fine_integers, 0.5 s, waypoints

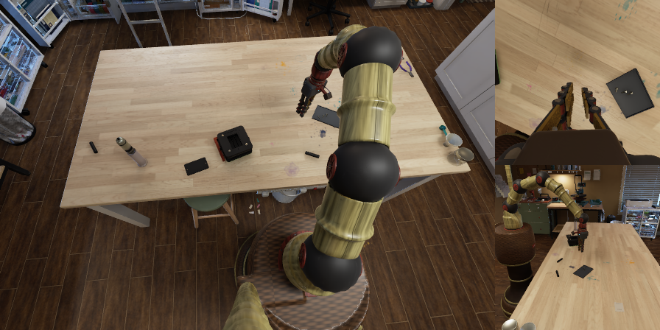R 690 -142 112, -4 9 -100, 48 -87 -10, 18. Base. Camera 40 184 966, 41 -4 -91, -9 -100 0
68954,-14150,11202,-29503,-7544,258,1810,0,0,0

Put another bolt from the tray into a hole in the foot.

71531,-24571,7361,-27005,-14207,820,1811,-1,3,0
